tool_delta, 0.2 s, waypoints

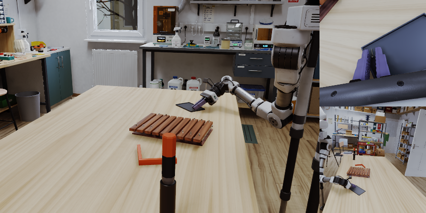R 198 476 1555, -79 55 -27, -26 10 96, 12. Base. Camera 494, 0 29 96, 100 -1 0

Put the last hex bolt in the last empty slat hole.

R499500501499500501488 B500499500
